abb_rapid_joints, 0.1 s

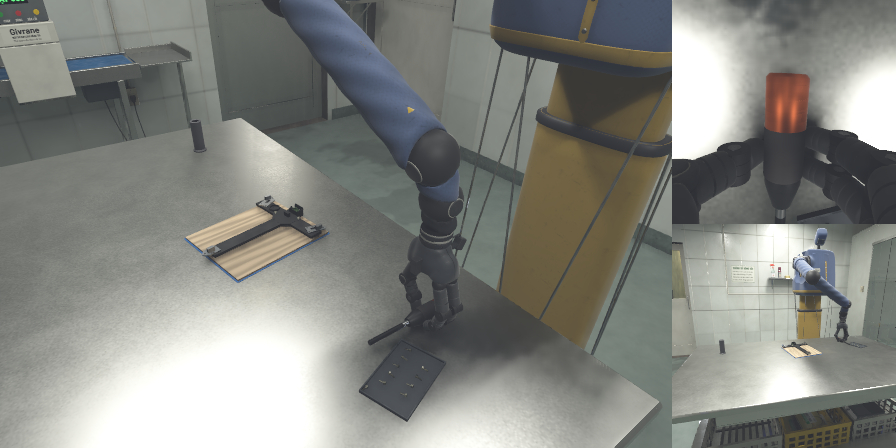R joints 73 9 -122 98 -58 -22 90, 527 71 23, -1 0 -100, 2 100 0, 29, tips 0 -26 176, 15 25 178, -15 25 178. Torso joints 943. Base. Camera 1064 524 669, -48 -69 -54, -82 57 0
MoveAbsJ [72.5,8.8,-122.2,98.4,-57.7,-21.9,89.6], vmax, fine, tool0;
g_MoveTo 29.1;
Set_thumb [0.0,-26.4,175.7];
Set_index [15.2,25.0,177.9];
Set_middle [-15.2,25.3,178.0];
Set_torso [943.3];
Set_base [0.0,0.0,0.0];

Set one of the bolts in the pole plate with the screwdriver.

MoveAbsJ [72.6,8.8,-122.2,98.6,-57.8,-21.8,89.7], vmax, fine, tool0;
g_MoveTo 14.6;
Set_thumb [0.0,-5.7,167.8];
Set_index [15.2,9.3,172.6];
Set_middle [-15.2,10.1,173.6];
